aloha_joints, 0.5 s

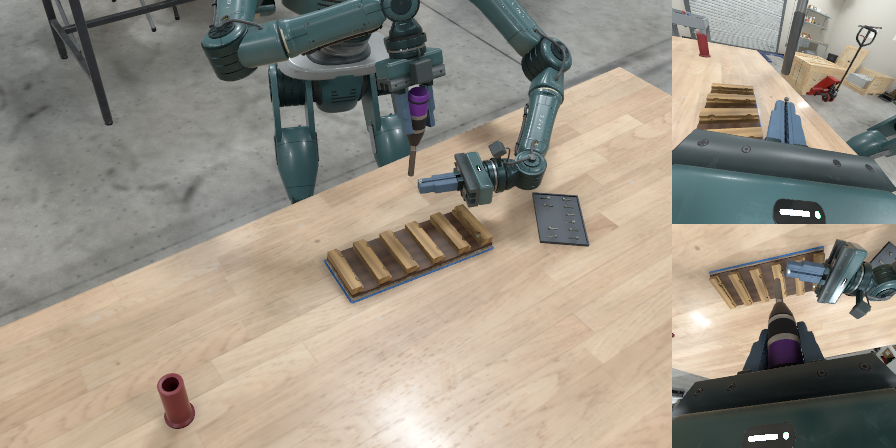R joints 88 14 -72 96 -112 97 -120, 497 16 263, 39 12 -91, -29 96 0, 36. L joints 48 36 -66 72 -29 62 -102, 487 48 102, -8 -99 -8, -100 8 0, 2. Torso joints 351. Base. Camera 1403 -338 949, -70 16 -70, 22 98 1
[0.836, 0.625, -1.157, 1.252, -0.504, 1.090, -1.787, 0.02, 1.537, 0.250, -1.257, 1.680, -1.949, 1.687, -2.087, 0.33, 0.351, 0.000, 0.000, 0.000]

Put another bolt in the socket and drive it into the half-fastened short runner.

[0.834, 0.562, -1.172, 1.272, -0.536, 1.008, -1.766, 0.05, 1.527, 0.300, -1.252, 1.755, -1.944, 1.704, -2.039, 0.00, 0.351, 0.000, 0.000, 0.000]
